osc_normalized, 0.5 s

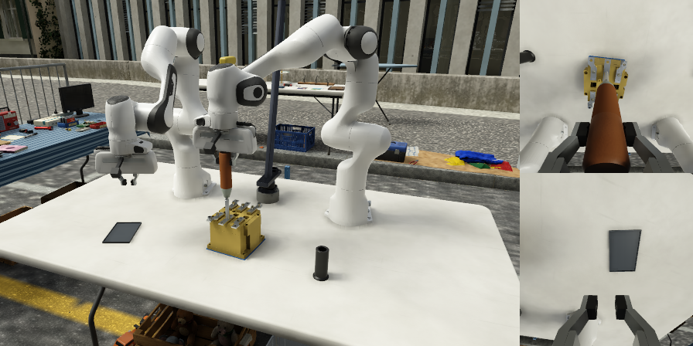R 481 -331 216, 0 0 -100, 34 -94 0, 20. L 445 22 322, 0 0 -100, 0 -100 0, 37. Camera 1435 523 689, -87 -34 -35, -36 93 0

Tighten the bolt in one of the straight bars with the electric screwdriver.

[0.000, 0.000, 0.000, 0.000, 0.000, 0.000, 0.51, -0.005, -0.018, 0.128, 0.000, 0.000, 0.000, 1.00]
